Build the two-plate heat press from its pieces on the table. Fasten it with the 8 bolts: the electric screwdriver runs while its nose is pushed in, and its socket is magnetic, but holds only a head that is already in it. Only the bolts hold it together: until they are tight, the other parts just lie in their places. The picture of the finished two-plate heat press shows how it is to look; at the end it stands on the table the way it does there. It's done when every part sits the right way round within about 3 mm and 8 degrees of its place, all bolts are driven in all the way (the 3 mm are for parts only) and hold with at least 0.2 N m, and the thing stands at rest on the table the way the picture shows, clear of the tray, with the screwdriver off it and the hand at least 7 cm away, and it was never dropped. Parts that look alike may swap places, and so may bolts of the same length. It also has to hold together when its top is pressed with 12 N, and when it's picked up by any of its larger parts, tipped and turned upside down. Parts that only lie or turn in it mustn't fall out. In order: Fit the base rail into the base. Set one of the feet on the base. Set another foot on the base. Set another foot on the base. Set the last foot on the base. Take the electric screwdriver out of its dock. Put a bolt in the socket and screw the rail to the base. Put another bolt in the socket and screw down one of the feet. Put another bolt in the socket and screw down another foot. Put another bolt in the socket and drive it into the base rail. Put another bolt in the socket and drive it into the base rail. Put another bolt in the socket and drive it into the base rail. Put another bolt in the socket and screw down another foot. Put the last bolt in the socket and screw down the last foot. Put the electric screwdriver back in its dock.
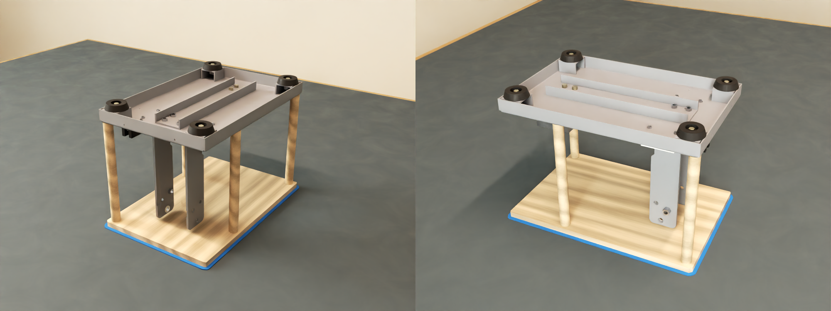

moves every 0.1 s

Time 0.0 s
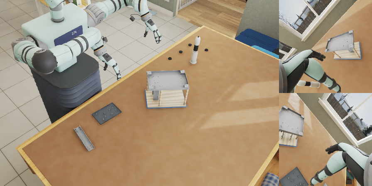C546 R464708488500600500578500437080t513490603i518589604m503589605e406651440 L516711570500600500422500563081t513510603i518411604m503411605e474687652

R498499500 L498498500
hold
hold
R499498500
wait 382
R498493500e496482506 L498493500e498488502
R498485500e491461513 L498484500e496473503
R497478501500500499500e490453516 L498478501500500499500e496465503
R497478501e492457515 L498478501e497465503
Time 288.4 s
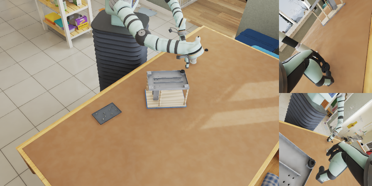C546 R566729533501600500504500600024t513514590i513564591m505536562e503689542 L577779634500600501473499596014t514480591i514443591m505463557e557719727

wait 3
R499498502
R500497505501503502500
R502497510502509505500
R505496517504516508500
R508494524506523511500
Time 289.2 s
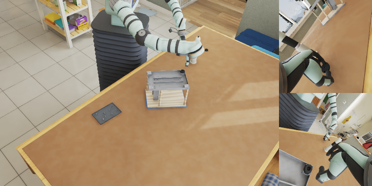C546 R568728538492600505522497597024t513514590i513564591m505536562e503690542 L577779634500600501473499596014t514480591i514443591m505463557e557719727

R510492530509529515500e500506502
R511490536512533519500
R513487541516537522500
R515485546519540526500e497509500
R517482548522541529500
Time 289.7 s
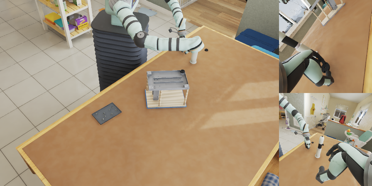C546 R575722560468583545580498560024t513514590i513564591m505536562e501693542 L577779634500600501473499596014t514480591i514443591m505463557e557719726

R518480549526540532500
R518478548529539534500e496509501
R517477545531537536500
R516477540532534536500e494509501
R514478534532530535500
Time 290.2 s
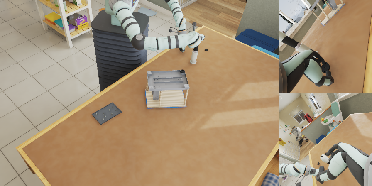C546 R585709585481522596590543508024t513514590i513564591m505536562e498696541 L577779634500600501473500596014t514480591i514443591m505463557e557719726

R512481529531526533500e495509501
R510483524529521530500
R507486519526517527500
R505489514522513522500e497506501
R503492511517510516500
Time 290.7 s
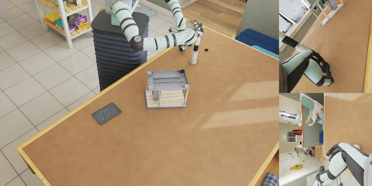C546 R591701595516473595561578512024t513514590i513564591m505536562e495699541 L577779634500600501473499596014t514480591i514443591m505463557e557719726

R501495507511506510500
R500497503505502505500
R499498502
hold
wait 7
Rt500499500i500501500
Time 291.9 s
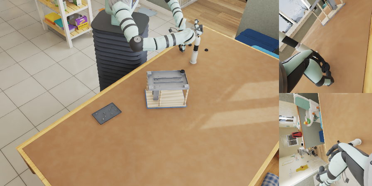C546 R591700596521467592556581516024t513514590i513564591m505536562e495699541 L577779634500600501473499596014t514480591i514443591m505463557e557719726

R499497502500501500500e501504502 L500492501498499501500
R499496503 L500485500496498502500
L501475501492497504500
L501465501489496506500
L502460500487495508500
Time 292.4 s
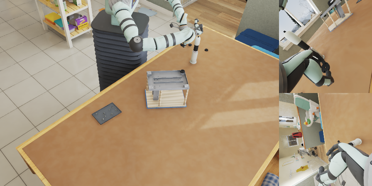C546 R591699597522467592556582516025t513513590i513565591m505536562e494700541 L578767633493599487467510594014t514480591i514443591m505463557e558716731

L503458500486494508500
L502458500486494508500
L502458499487495508500
L502458499487495508500
L501459499486494507500
